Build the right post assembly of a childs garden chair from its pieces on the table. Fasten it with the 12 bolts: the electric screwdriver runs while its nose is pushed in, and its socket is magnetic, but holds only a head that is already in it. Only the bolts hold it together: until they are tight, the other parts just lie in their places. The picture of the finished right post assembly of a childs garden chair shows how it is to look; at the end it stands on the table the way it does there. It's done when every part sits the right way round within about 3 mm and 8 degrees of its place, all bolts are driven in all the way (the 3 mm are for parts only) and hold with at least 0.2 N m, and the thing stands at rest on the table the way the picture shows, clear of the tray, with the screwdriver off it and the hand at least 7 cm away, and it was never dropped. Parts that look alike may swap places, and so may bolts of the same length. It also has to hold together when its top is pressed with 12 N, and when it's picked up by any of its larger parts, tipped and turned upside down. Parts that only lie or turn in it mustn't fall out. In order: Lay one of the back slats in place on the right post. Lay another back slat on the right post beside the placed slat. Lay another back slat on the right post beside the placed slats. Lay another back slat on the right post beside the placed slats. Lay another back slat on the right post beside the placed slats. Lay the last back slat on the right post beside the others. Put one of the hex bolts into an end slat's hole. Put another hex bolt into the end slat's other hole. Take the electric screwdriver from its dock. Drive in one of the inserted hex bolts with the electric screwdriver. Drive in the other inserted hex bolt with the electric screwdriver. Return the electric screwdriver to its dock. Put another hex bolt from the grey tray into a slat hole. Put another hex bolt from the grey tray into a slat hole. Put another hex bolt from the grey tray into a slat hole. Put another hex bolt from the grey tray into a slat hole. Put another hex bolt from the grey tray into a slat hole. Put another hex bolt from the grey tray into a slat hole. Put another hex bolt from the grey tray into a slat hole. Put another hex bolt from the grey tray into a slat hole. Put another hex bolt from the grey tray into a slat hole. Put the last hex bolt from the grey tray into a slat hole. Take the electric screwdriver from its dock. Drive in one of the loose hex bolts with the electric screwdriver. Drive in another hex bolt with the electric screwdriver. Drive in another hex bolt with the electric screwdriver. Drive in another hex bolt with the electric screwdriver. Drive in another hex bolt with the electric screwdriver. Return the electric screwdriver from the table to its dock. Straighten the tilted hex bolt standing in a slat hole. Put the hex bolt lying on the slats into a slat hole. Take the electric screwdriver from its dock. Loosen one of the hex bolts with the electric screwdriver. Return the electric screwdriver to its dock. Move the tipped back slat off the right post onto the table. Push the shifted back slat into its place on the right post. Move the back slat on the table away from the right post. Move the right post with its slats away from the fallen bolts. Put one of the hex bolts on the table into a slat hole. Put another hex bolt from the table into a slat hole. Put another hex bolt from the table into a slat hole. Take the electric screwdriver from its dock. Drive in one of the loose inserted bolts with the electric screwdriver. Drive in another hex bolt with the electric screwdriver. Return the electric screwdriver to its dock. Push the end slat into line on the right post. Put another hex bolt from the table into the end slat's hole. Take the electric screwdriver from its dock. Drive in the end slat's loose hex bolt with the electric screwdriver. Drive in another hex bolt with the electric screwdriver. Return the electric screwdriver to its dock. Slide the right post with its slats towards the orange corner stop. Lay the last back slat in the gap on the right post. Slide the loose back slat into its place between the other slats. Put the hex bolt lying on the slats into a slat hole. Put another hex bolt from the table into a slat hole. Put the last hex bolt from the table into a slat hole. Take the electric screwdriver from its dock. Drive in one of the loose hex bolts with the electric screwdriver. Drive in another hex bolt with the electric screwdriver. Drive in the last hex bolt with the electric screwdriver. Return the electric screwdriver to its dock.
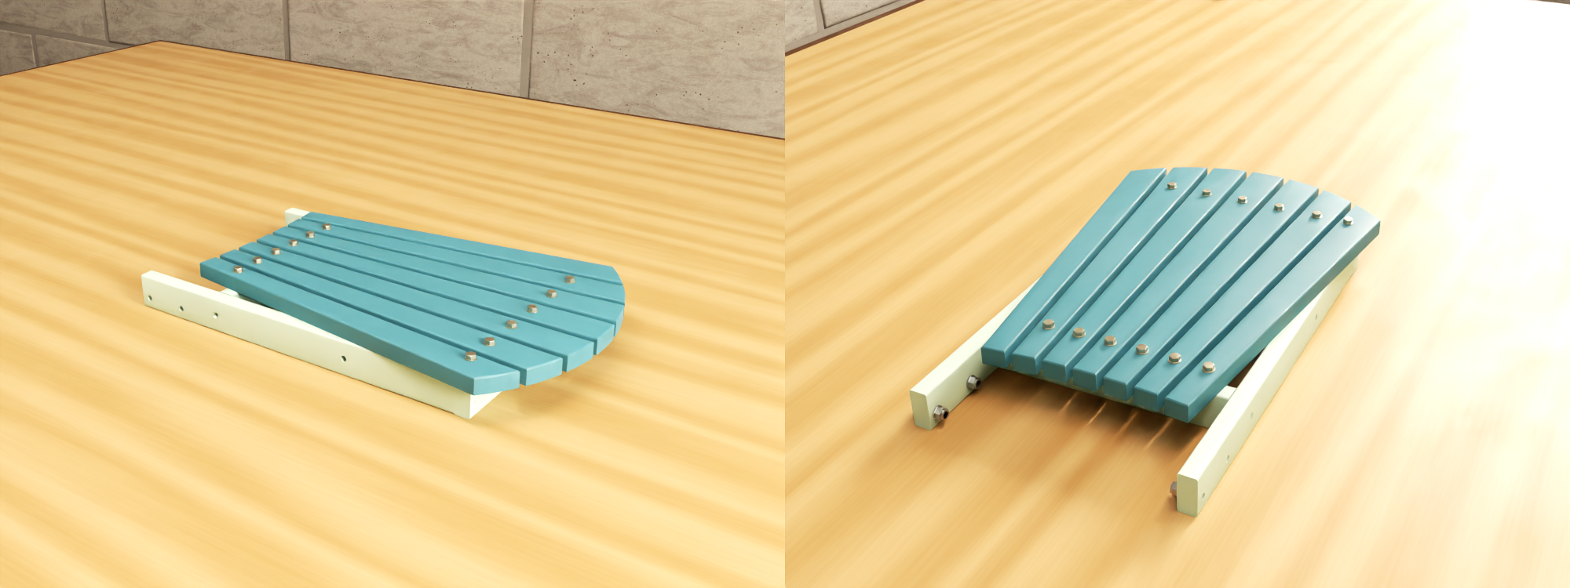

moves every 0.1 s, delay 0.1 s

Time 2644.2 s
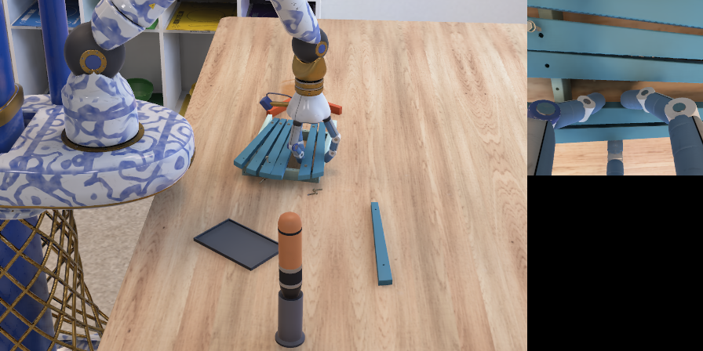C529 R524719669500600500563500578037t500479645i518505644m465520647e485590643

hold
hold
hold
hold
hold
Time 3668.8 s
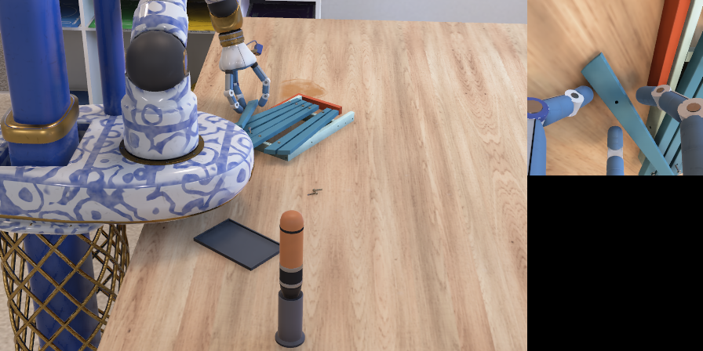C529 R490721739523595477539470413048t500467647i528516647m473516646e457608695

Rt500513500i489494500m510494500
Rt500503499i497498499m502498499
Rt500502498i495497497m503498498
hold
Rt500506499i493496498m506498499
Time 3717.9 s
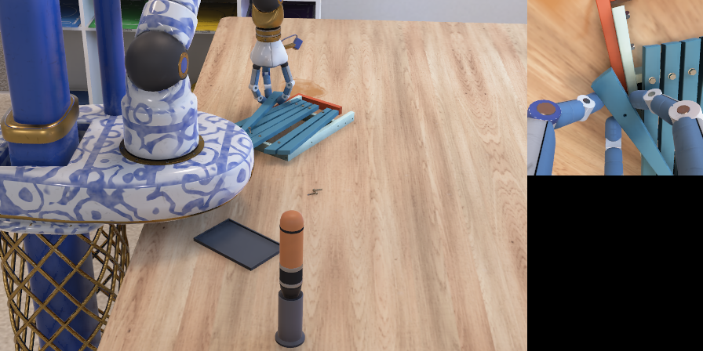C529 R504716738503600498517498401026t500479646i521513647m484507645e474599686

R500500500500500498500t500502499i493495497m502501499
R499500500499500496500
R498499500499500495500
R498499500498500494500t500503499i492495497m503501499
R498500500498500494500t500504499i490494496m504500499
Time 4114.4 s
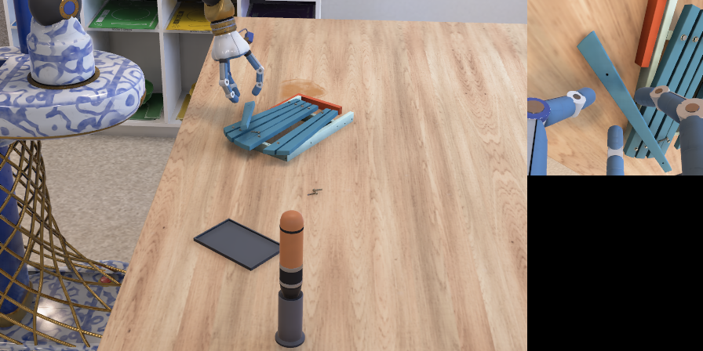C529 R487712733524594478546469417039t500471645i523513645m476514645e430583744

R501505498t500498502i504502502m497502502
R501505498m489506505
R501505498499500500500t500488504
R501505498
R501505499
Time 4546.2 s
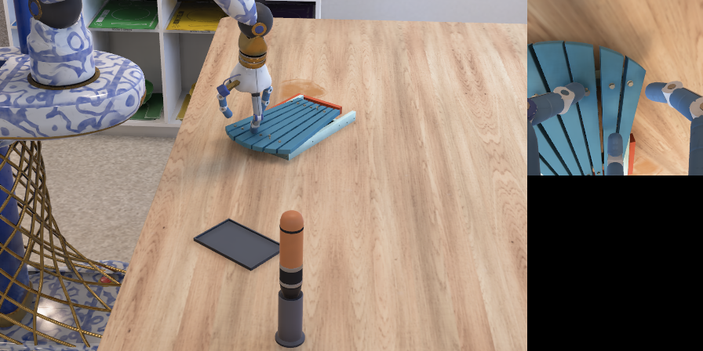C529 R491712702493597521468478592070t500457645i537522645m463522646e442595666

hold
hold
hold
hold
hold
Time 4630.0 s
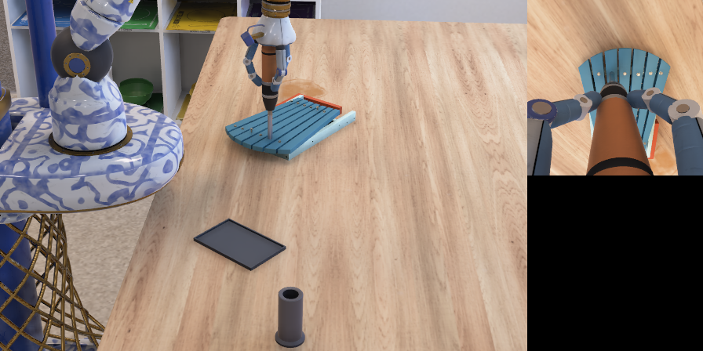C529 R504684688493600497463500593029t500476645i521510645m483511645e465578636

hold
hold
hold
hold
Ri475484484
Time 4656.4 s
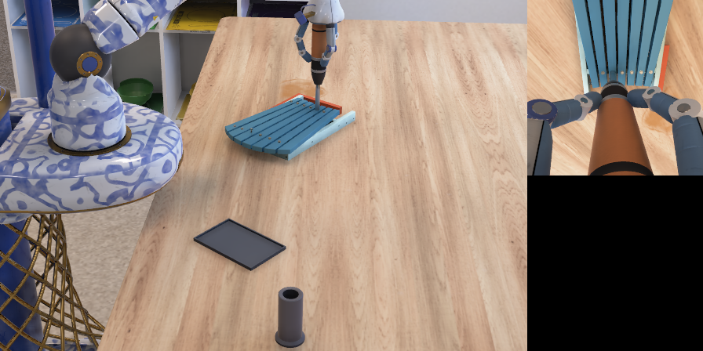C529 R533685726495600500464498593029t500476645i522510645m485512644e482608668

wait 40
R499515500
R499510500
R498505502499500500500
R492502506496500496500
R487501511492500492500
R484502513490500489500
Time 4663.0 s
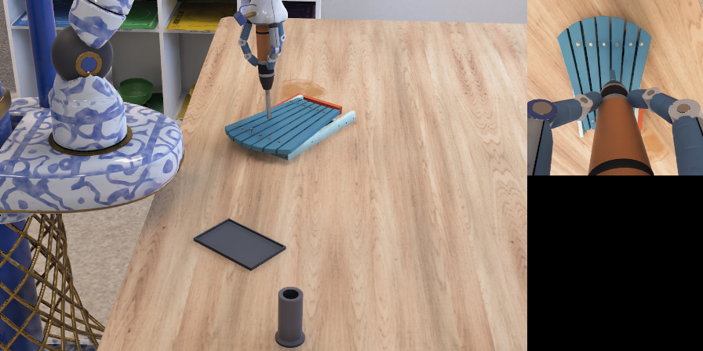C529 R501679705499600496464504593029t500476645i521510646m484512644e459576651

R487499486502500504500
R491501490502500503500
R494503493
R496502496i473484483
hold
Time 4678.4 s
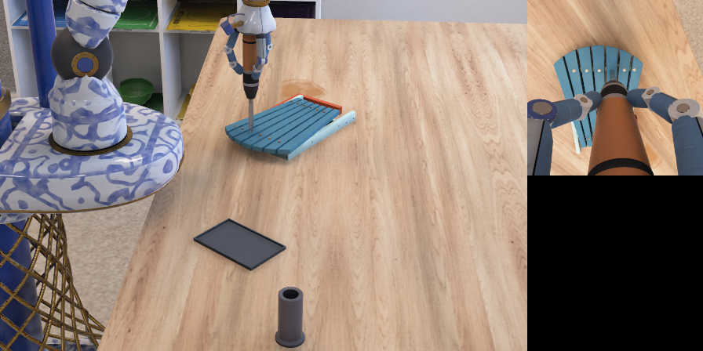C529 R494681696494600499464498593029t500476646i522510646m484512644e454572644

R500500500
R500500501
hold
hold
R499499500500500499500
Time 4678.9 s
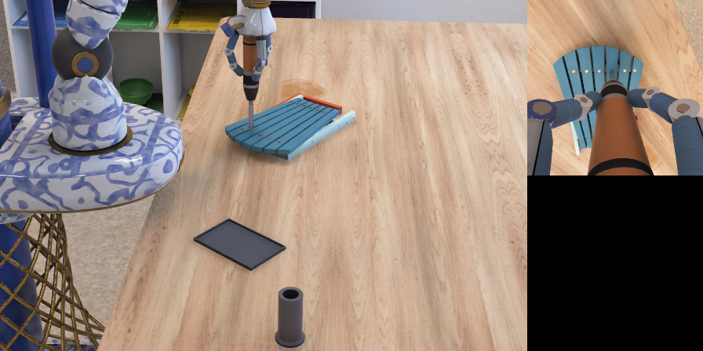C529 R494682696494600499464498593029t500476646i522510646m484512644e455573645

hold
hold
hold
R500498499
R500499500
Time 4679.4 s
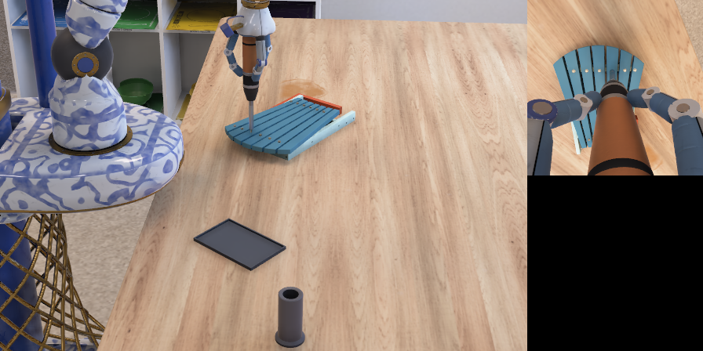C529 R494682696495600499463499593029t500476646i522510646m484512644e454572645

R500502500
R500505500
R500506499
R500506499m522486485
R500505500i473484483
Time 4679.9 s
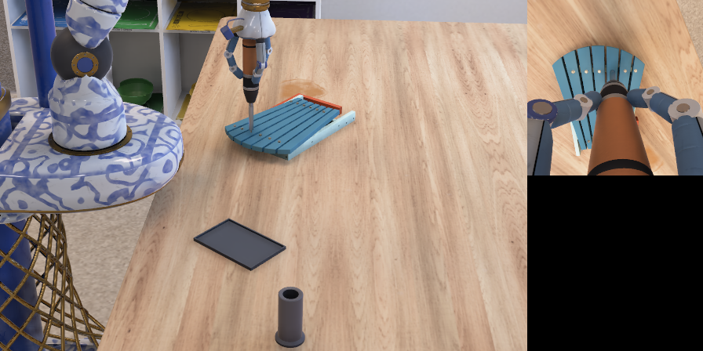C529 R494683696495600499464499593029t500476646i522510646m485512644e455573645

hold
R500505500
hold
R500506499
hold
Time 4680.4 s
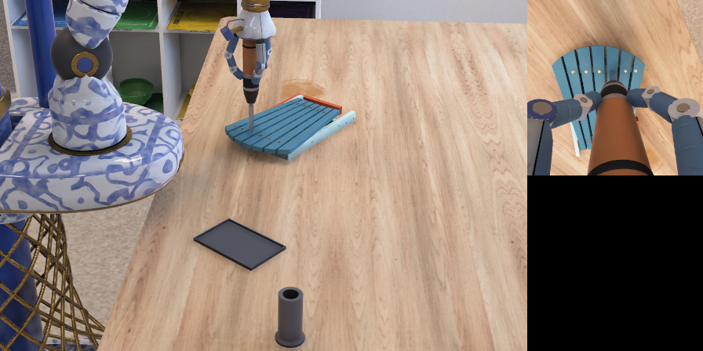C529 R494684696495600499464499593029t500476646i522509646m485512644e455573645

hold
R499506500
hold
Rt500521490
hold
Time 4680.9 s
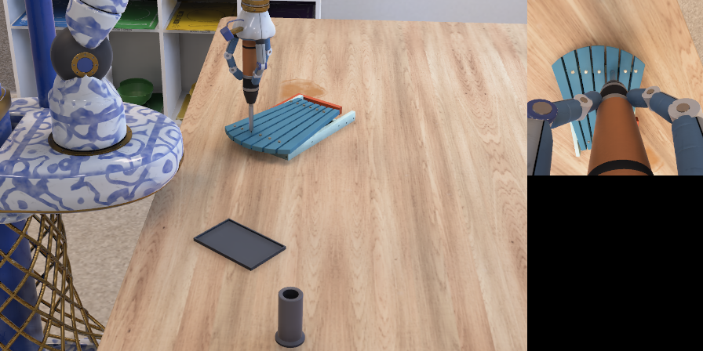C529 R494684696495600499464499593029t500476646i522509646m485512644e455573645

hold
hold
hold
R500503500
R500500499
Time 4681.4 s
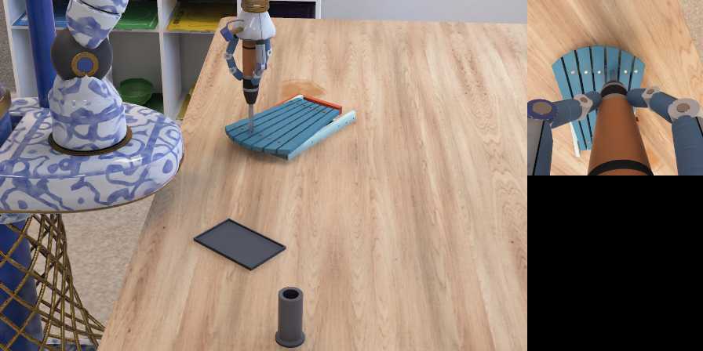C529 R494684696495600499464499593029t500476646i522509646m485512644e455573645

R500498499
R500497499
R500498500
Rm521485485
hold
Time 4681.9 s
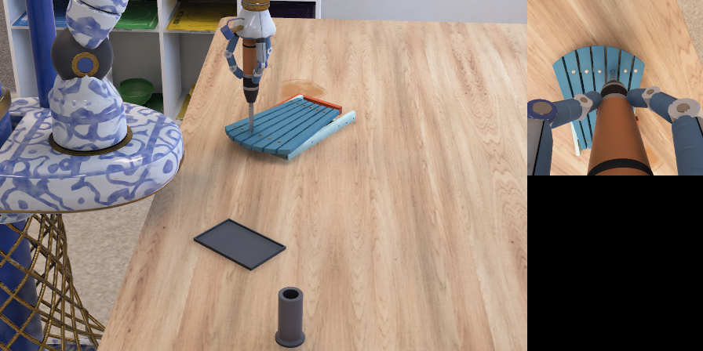C529 R494683696495600499464499593029t500476646i522509646m485512644e455573645

hold
hold
hold
hold
hold
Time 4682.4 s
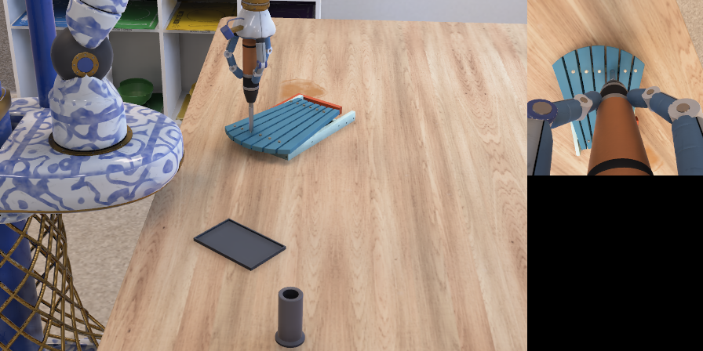C529 R494683696495600499464499593029t500476646i522509646m485512644e455573645

hold
hold
hold
hold
hold
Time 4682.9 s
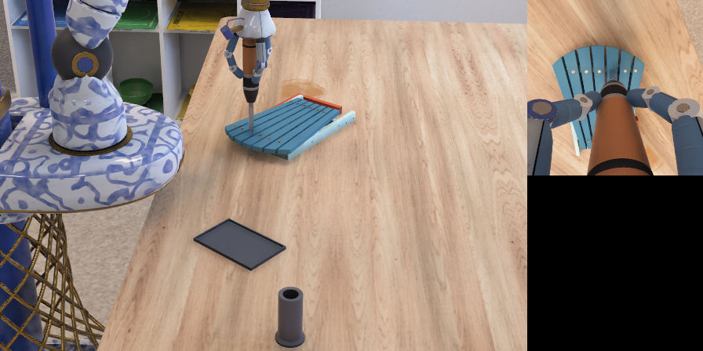C529 R494683696495600499464499593029t500476646i522509646m485512644e455573645

hold
hold
hold
hold
hold
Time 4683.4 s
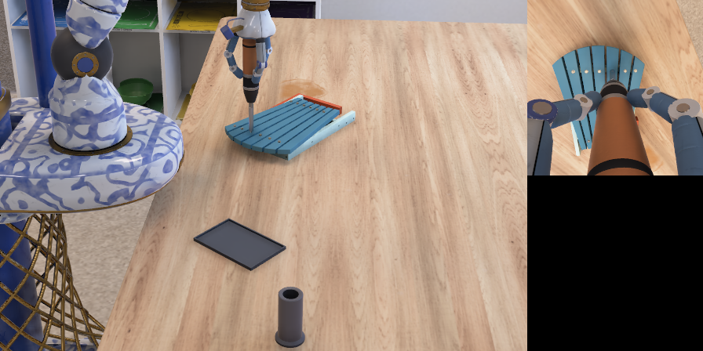C529 R494683696495600499464499593029t500476646i522509646m485512644e455573645

hold
hold
hold
hold
hold
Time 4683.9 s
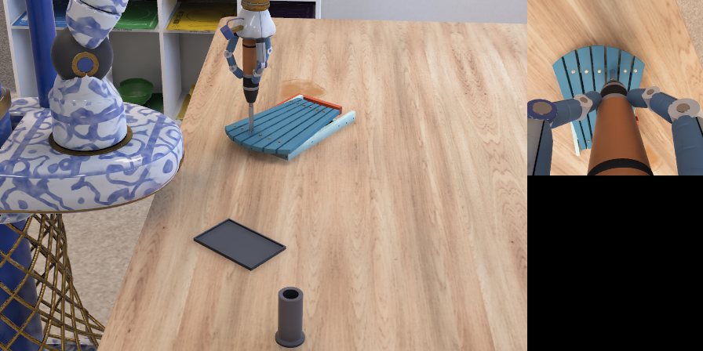C529 R494683696495600499464499593029t500476646i522509646m485512644e455573645

hold
hold
hold
hold
hold
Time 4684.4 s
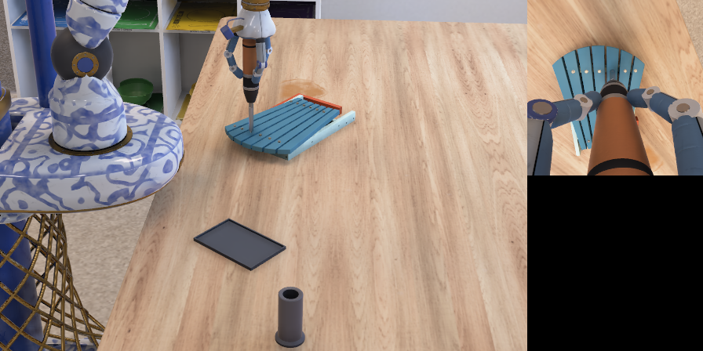C529 R494683696495600499464499593029t500476646i522509646m485512644e455573645

hold
hold
hold
hold
hold
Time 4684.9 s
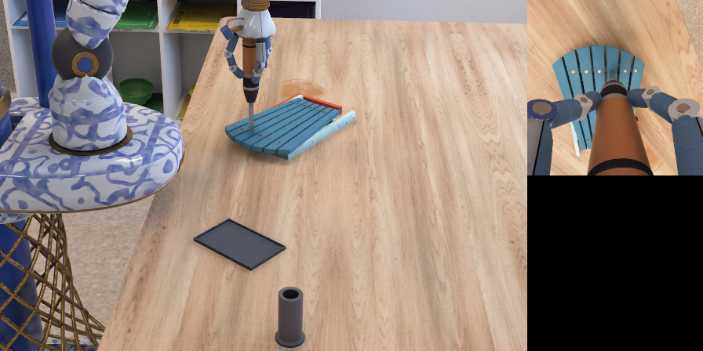C529 R494683696495600499464499593029t500476646i522509646m485512644e455573645

hold
hold
hold
hold
hold
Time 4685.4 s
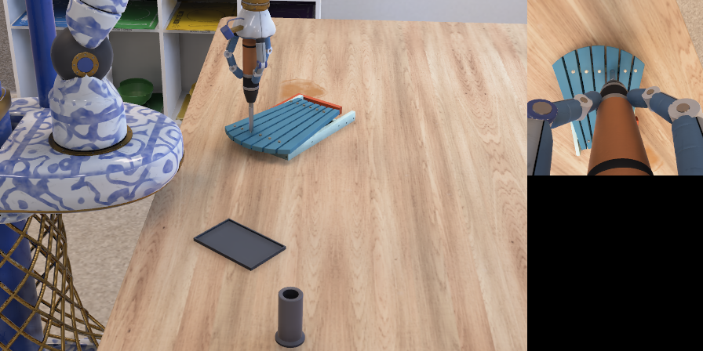C529 R494683696495600499464499593029t500476646i522509646m485512644e455573645

hold
hold
hold
hold
hold
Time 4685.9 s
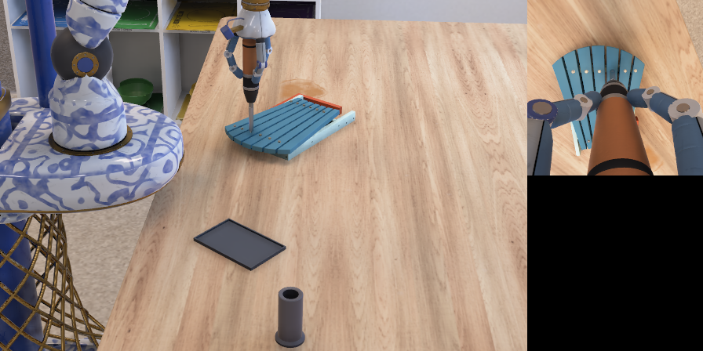C529 R494683696495600499464499593029t500476646i522509646m485512644e455573645

hold
hold
hold
hold
Ri473485483
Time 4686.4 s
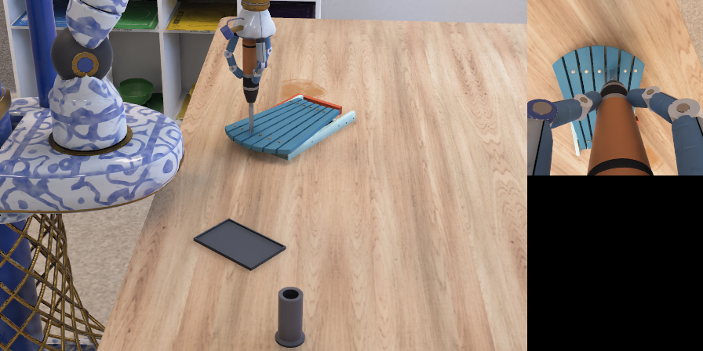C529 R494683696495600499464499593029t500476646i522509646m485512644e455573645

hold
hold
hold
hold
hold
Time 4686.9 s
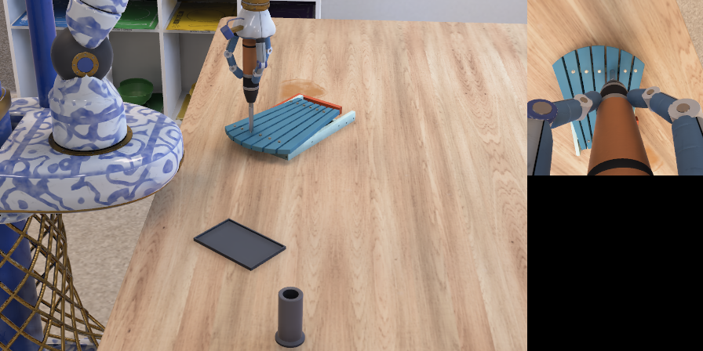C529 R494683696495600499464499593029t500476646i522510646m485512644e455573645

hold
hold
hold
hold
hold
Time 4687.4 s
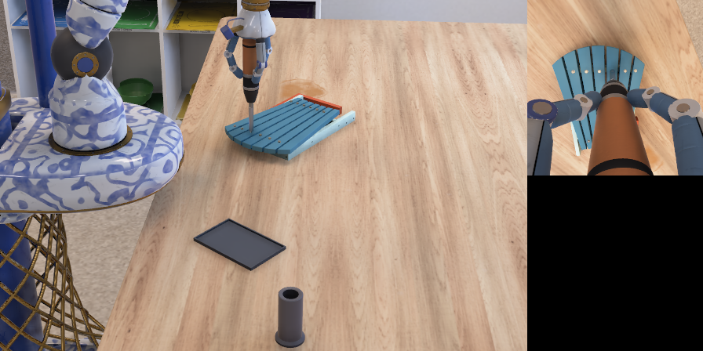C529 R494683696495600499464499593029t500476646i522510646m485512644e455573645

hold
hold
Ri473484483
hold
hold
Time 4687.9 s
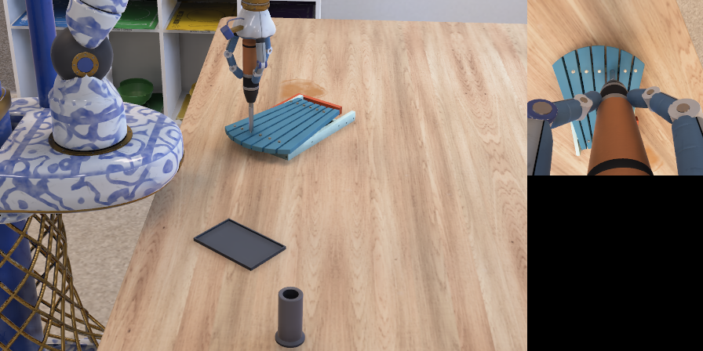C529 R494683696495600499464499593029t500476646i522510646m485512644e455573645

hold
hold
hold
hold
hold
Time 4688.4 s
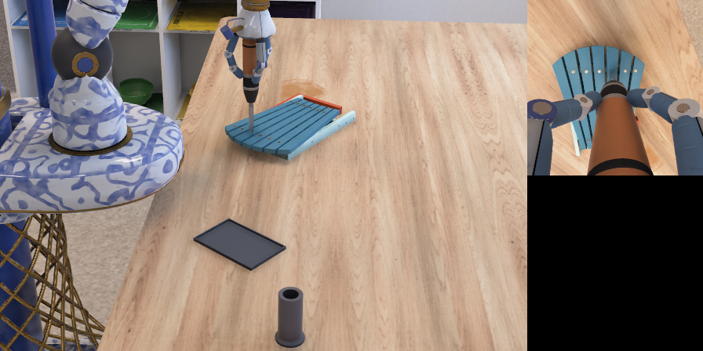C529 R494683696495600499464499593029t500476646i522510646m485512644e455573645

hold
hold
hold
hold
hold
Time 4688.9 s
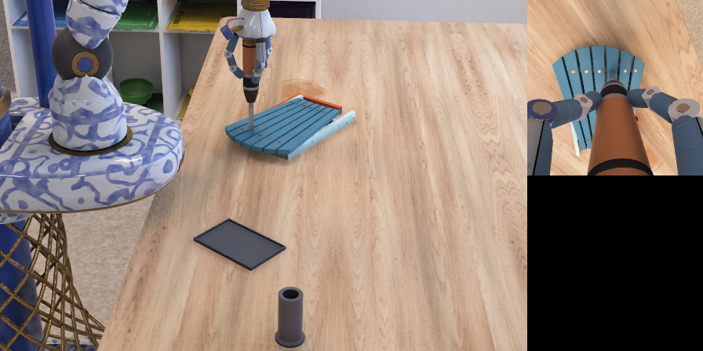C529 R494683696495600499464499593029t500476646i522510646m485512644e455573645

hold
hold
hold
hold
hold
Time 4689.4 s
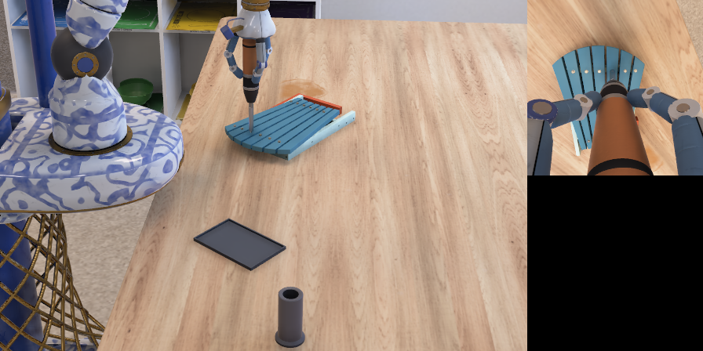C529 R494683696495600499464499593029t500476646i522510646m485512644e455573645

hold
hold
hold
hold
Rm521486486
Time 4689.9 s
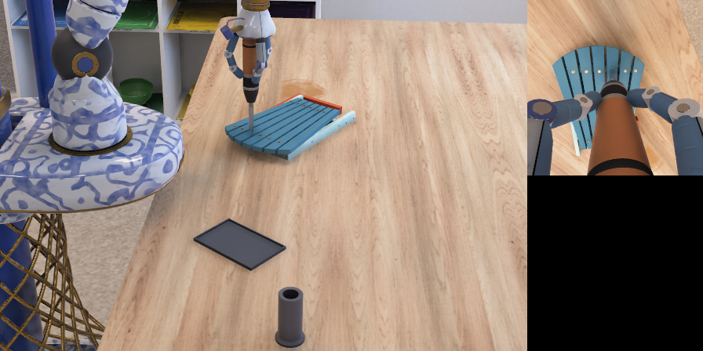C529 R494683696495600499464499593029t500476646i522510646m485512644e455573645

hold
hold
hold
hold
hold
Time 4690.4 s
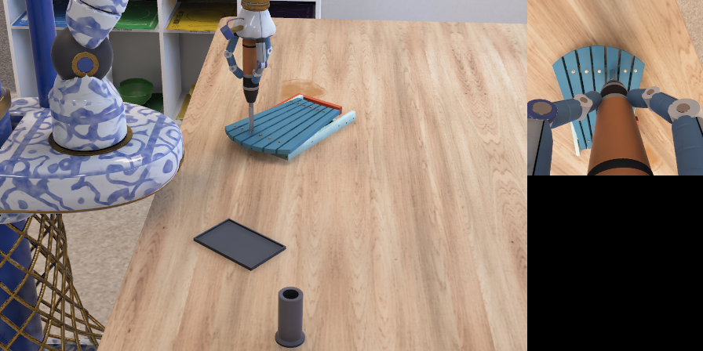C529 R494683696495600499464499593029t500476646i522510646m485512644e455573645

hold
hold
hold
hold
hold
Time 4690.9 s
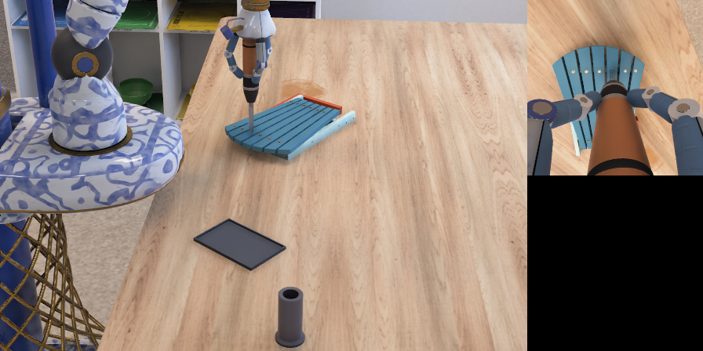C529 R494683696495600499464499593029t500476646i522510646m485512644e455573645

hold
hold
hold
hold
hold
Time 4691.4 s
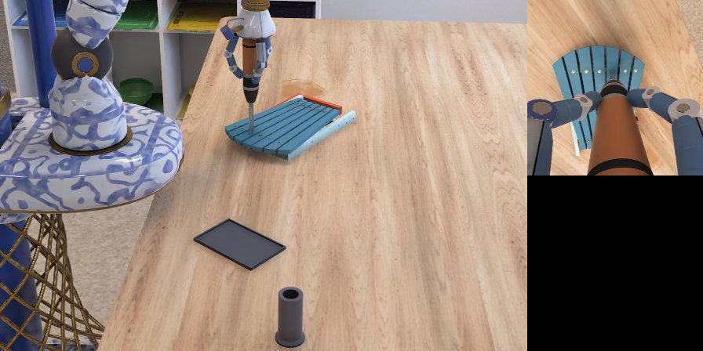C529 R494683696495600499464499593029t500476646i522510646m485512644e455573645

hold
hold
hold
hold
hold
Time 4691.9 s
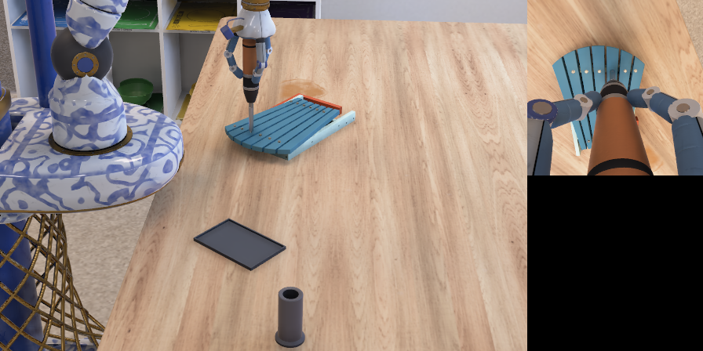C529 R494683696495600499464499593029t500476646i522510646m485512644e455573645

R500501500
R500503500
R500506499
R500508499
R500508500
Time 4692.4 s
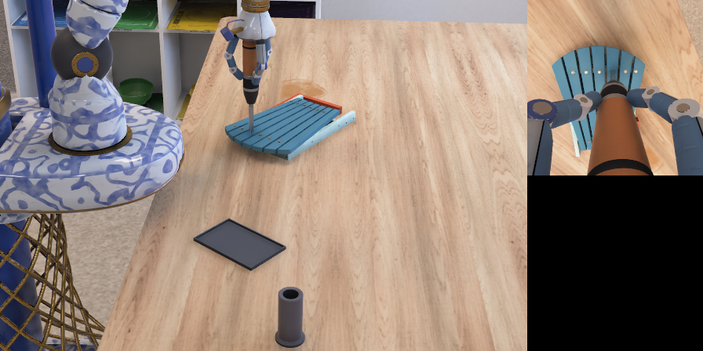C529 R494684696495600499464499593029t500476645i522509646m485512644e456573645

R500509500m521485486
R500510500
R500511500i472487484
hold
R500511500
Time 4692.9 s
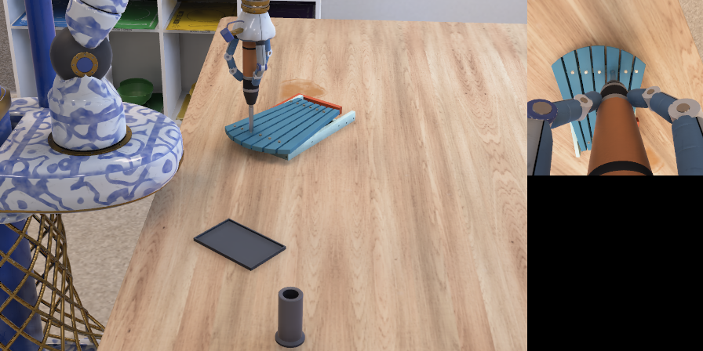C529 R494684696495600499464499593029t500476645i522510645m485512644e456573646

R500512500
hold
hold
R500512499
hold
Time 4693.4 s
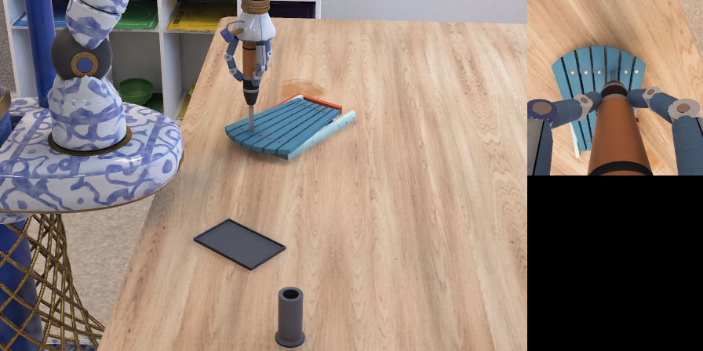C529 R494685696495600499464499593029t500476645i522510645m485512644e456574646

R499512500
hold
R500512500
hold
hold
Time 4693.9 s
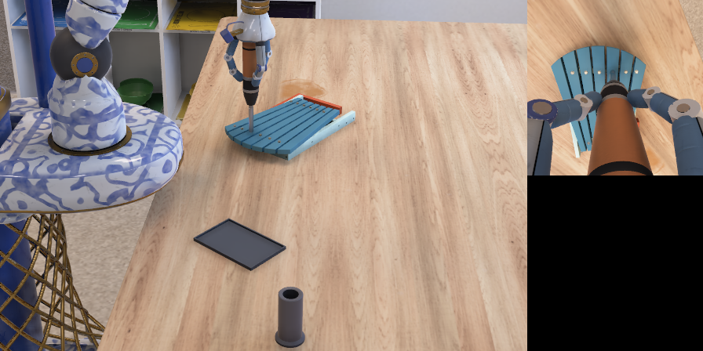C529 R494685696495600499464499593029t500476645i522510645m485512644e456574646

R500512500
hold
R500513499
hold
hold
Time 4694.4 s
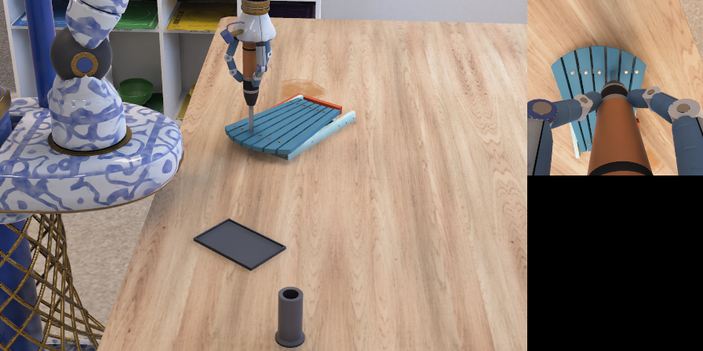C529 R494685696495600499464499593029t500476645i522510645m485512644e456574646

R500512500
hold
hold
hold
R499512500
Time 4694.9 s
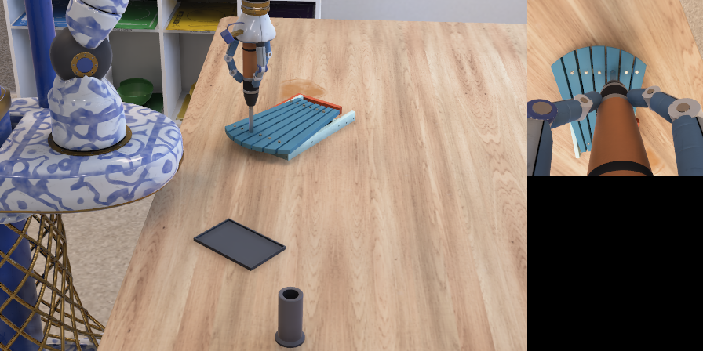C529 R494685696495600499463499593029t500476645i523508645m487513644e456574646

hold
Ri469492484
hold
Re511506496
hold
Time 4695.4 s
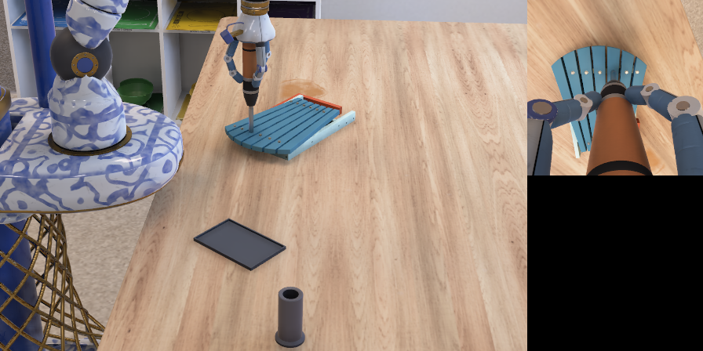C529 R494685696496600499463499593029t500476645i524506645m488515643e456574646

hold
hold
hold
hold
hold
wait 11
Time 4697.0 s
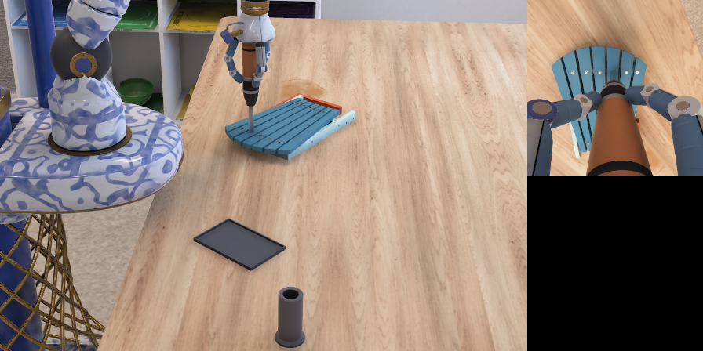C529 R494685696495600499463499593029t500476645i524506645m488515644e457574645

hold
hold
hold
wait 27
R500511500
R500505500
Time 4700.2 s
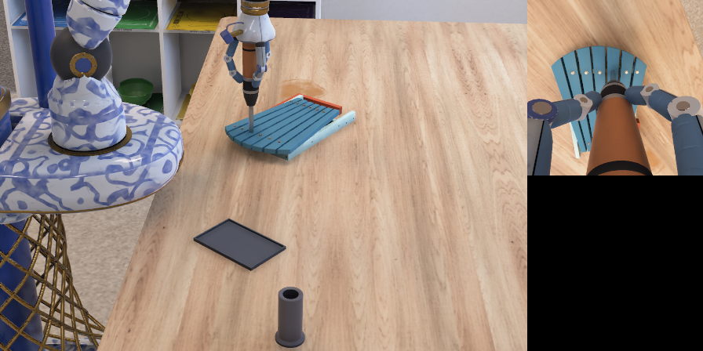C529 R494685696495600499463499593029t500476645i524506645m488515644e457574645

R501501501499500502500
R506499506495500505500
R511498511492500509500
R514501514490500511500m519482486
R514503514489500511500i471489484
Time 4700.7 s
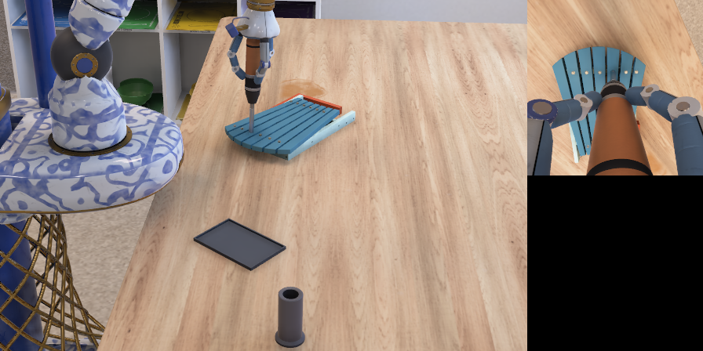C529 R496684698489599492463503593029t500476646i523507645m487514644e462578648

R513504515489500511500m520483485
R512504514490500509500
R507501508494500505500
R502498503
R500494500i472488484
